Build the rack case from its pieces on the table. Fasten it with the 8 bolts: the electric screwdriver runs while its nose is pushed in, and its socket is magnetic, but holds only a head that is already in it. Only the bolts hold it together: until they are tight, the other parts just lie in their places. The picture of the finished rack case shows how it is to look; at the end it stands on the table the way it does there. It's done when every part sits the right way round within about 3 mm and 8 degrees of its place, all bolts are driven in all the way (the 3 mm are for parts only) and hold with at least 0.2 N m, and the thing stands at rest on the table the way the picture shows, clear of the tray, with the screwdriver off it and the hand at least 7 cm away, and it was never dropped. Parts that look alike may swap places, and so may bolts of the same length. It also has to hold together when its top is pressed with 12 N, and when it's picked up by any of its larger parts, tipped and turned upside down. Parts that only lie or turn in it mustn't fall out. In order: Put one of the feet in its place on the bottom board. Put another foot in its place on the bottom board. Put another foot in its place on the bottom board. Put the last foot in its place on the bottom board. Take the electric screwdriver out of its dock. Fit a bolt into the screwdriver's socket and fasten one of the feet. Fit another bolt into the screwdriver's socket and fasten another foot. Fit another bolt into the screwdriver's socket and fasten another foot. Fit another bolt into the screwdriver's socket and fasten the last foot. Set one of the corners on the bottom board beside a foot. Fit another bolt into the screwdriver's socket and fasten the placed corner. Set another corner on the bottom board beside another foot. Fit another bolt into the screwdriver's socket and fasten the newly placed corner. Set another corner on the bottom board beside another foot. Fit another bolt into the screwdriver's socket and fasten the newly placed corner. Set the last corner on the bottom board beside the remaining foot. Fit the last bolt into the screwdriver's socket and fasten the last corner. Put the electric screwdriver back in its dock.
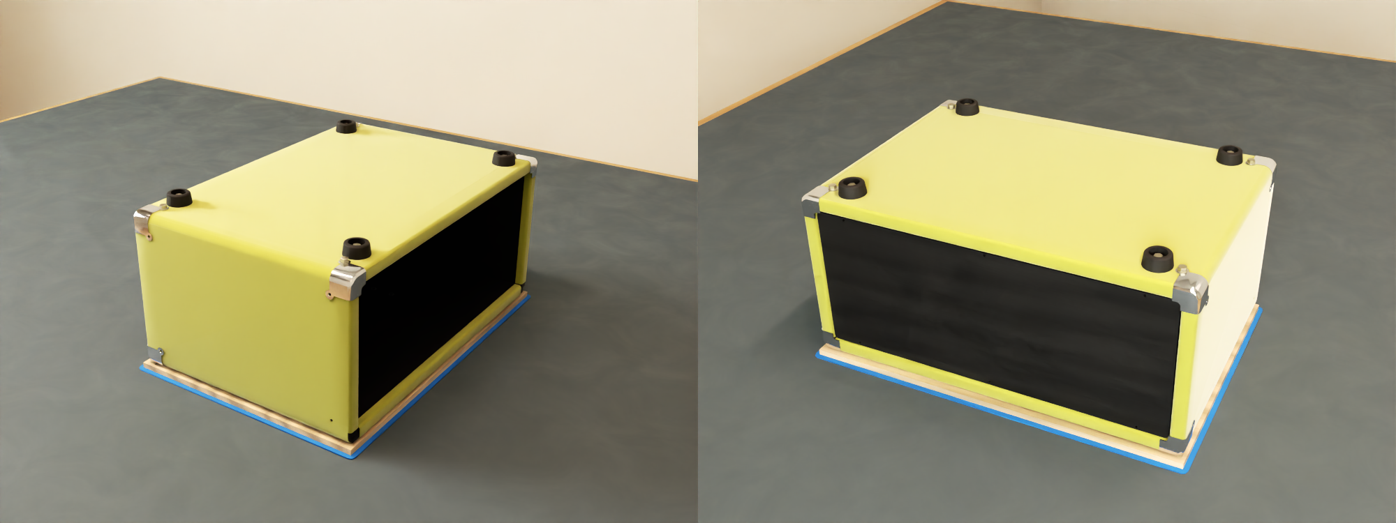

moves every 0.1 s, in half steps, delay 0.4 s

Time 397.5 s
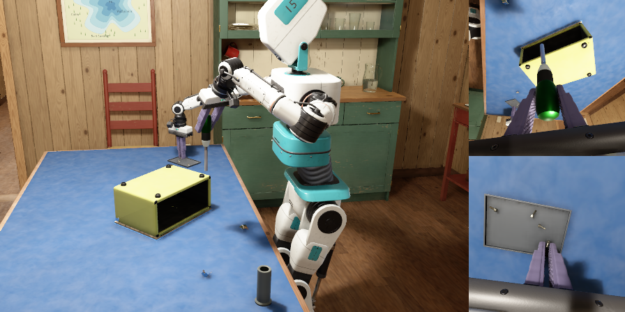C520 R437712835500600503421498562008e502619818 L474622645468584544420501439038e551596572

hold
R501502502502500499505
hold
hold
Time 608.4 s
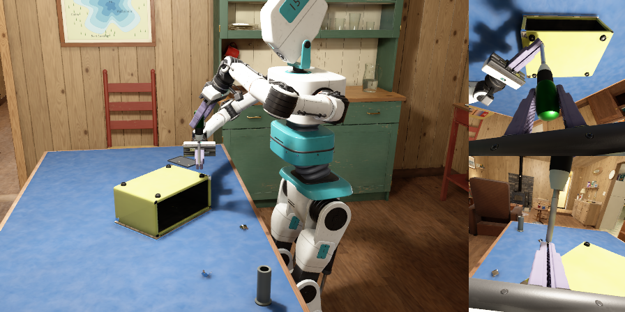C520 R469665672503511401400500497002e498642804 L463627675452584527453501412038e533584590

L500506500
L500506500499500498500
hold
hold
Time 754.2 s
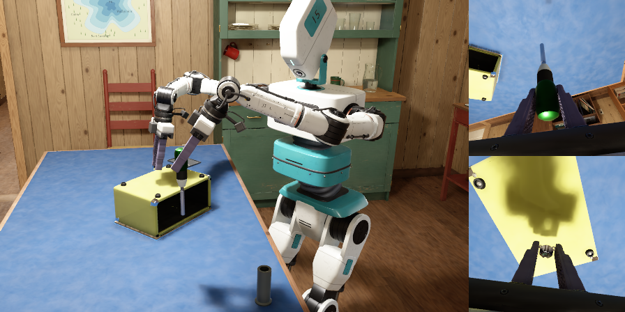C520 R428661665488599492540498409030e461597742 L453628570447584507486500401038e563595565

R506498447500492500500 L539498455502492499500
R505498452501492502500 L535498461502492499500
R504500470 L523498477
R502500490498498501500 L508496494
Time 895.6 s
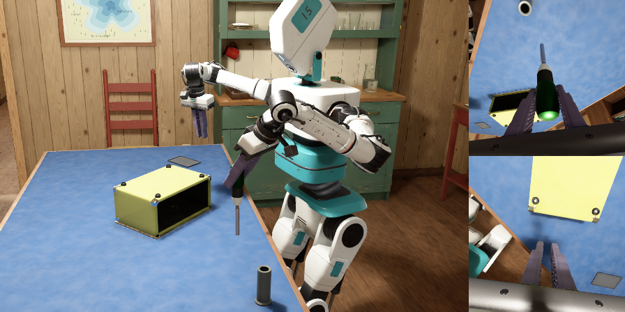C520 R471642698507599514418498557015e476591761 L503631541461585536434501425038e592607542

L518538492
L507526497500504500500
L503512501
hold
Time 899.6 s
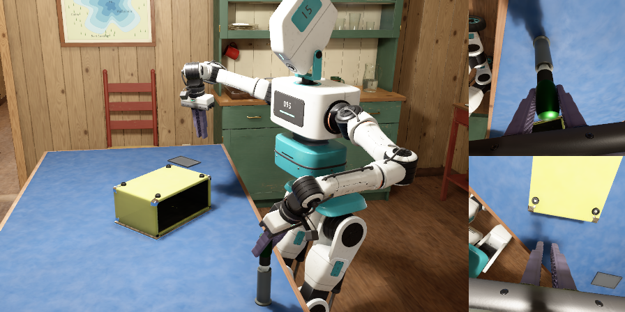C520 R471642698507599514418498557015e476590761 L518679539466584542422500438038e609616544

hold
hold
hold
L499502503502500499528
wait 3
L501500502500500500500
hold
hold
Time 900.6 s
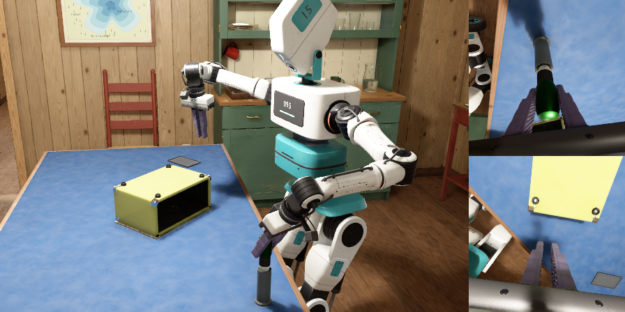C520 R471642698507599514418498557015e476590761 L518679539467584542422500437038e608616544

hold
hold
hold
hold
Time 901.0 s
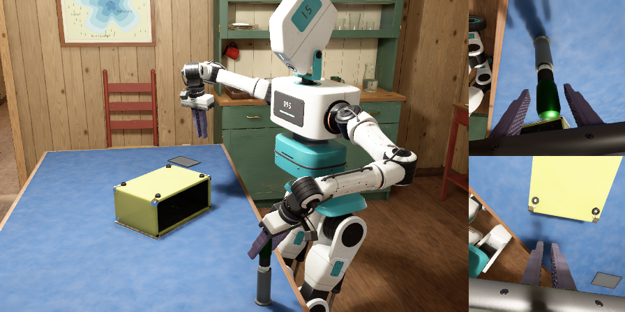C520 R471642698507599514418498557015e476590761 L518679540467584542422500437066e609616544

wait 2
L503494497
L506486493
L510474487
L514464483
L519452479
L520442476
L521436473
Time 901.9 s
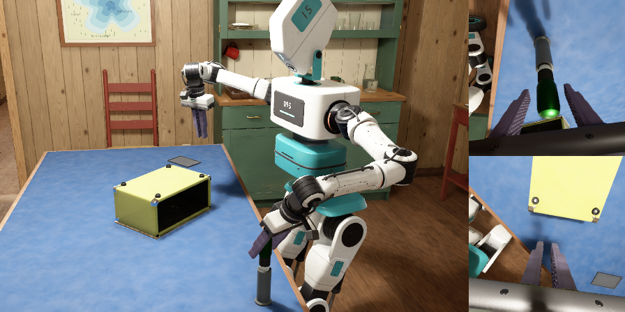C520 R471642698507599514418498557015e476590761 L519677539467584542422500437066e609616544

L521434473
L520438476
L518450481
L510466487
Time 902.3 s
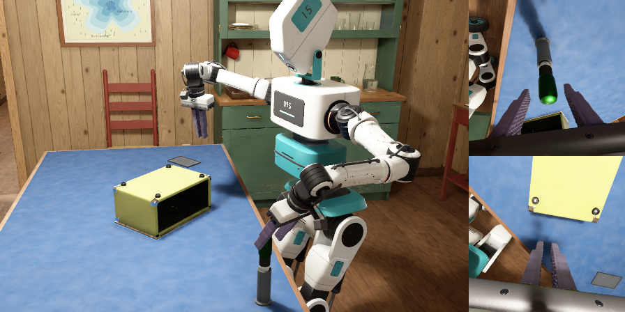C520 R471642698507599514418498557015e476590761 L523665534466584542422500437066e610613544

L506480493
L501490497
hold
hold
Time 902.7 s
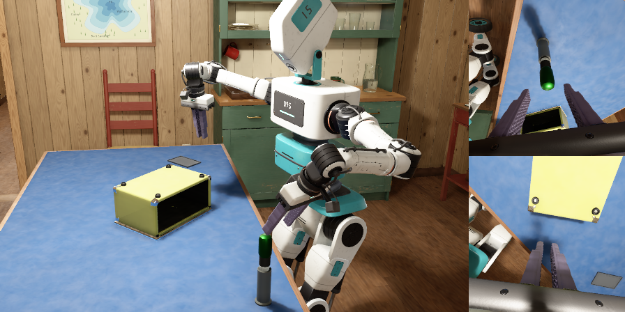C520 R471642698507599514418498557015e476590761 L527653529466584542422500437066e609611543

hold
hold
hold
hold
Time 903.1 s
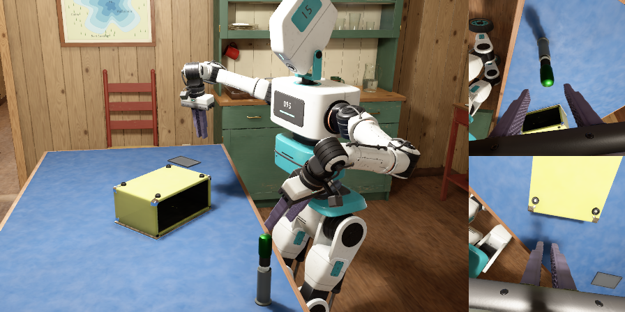C520 R471642698507599514418498557015e476590761 L528651528467584542422500437066e608611543

hold
hold
hold
hold
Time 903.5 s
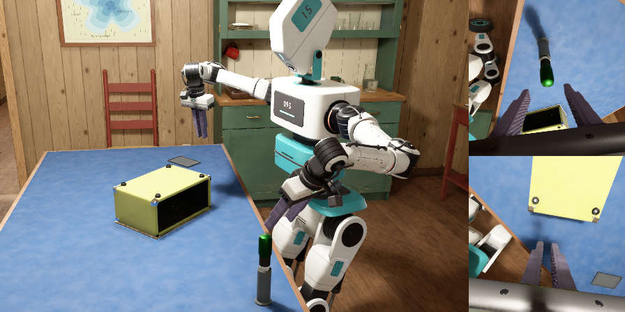C520 R471642698507599514418498557015e476590761 L528651528467584542422500437066e608611543

hold
hold
hold
hold
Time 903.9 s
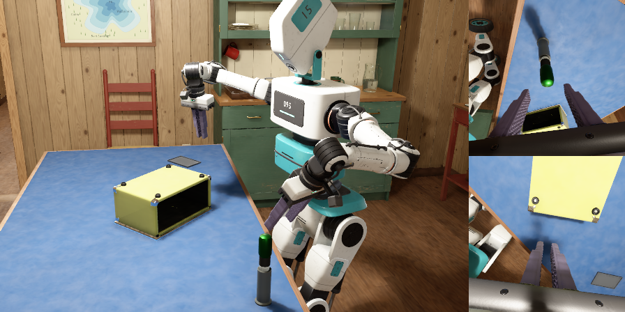C520 R471642698507599514418498557015e476590761 L528651528467584542422500437066e608611543

done
